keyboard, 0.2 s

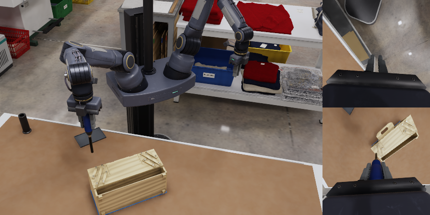R -259 776 880, 0 100 -1, 99 0 -17, 30. L 411 874 1415, -1 100 0, 72 1 69, 11. Base. Camera 1186, 1 62 79, 100 -2 0

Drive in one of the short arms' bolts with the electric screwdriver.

R> x29 B 0 -3 2.7
